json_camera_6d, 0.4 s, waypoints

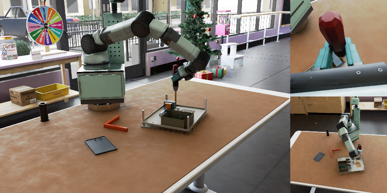R 171 -99 1582, -44 33 84, 84 -18 51, 31. Camera 572, -2 -95 -30
{"arm": {"position": [0.171, -0.099, 1.582], "rotation": [-0.321, -0.927, 0.195, 0.840, -0.184, 0.510], "gripper": 0.031}}

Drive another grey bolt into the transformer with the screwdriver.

{"arm": {"position": [0.170, -0.091, 1.585], "rotation": [-0.322, -0.927, 0.192, 0.840, -0.186, 0.510], "gripper": 0.000}}
